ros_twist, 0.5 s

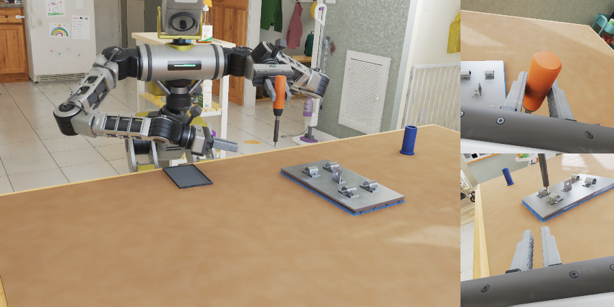R 494 41 839, 21 95 -23, 98 -22 -1, 14. L 558 145 998, 91 -13 -39, -14 -99 0, 30. Base. Camera 1709 -435 1285, -88 34 -34, 34 94 4

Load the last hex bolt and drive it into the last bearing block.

right_twist: {linear: {x: -0.072, y: 0.013, z: -0.004}, angular: {x: 0.00, y: 0.00, z: 0.00}}
right_gripper: {position: 0.014}
left_twist: {linear: {x: 0.046, y: 0.155, z: -0.096}, angular: {x: 0.01, y: -0.01, z: -0.36}}
left_gripper: {position: 0.020}
cmd_vel: {linear: {x: 0.000, y: 0.000}, angular: {z: 0.000}}
